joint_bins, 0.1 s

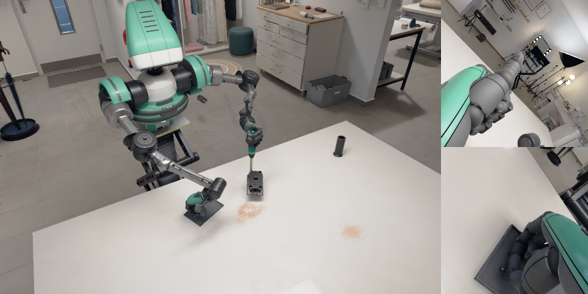R joints 80 5 -93 35 90 -110 -169, 517 -127 759, -1 -1 -100, -93 -36 1, 0, tips 18 40 105, 19 53 107, 7 44 67, -10 41 59, -21 40 54. L joints 46 70 -55 123 141 16 17, 543 116 1046, 34 -94 1, -94 -34 -3, 0, tips 66 -94 80, 22 -36 66, 5 -35 67, -11 -28 59, -27 -36 69. Torso joints 229. Base. Camera 1316 -553 1738, -67 47 -58, 60 80 -4

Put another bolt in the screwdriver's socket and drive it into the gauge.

129 130 129 132 128 126 130 0 128 128 128 128 128 128 128 128 128 128 128 127 128 129 127 128 128 128 128 128 128 128 0 128 128 128 128 128 128 128 128 128 128 128 128 128 128 128 128 128 128 128
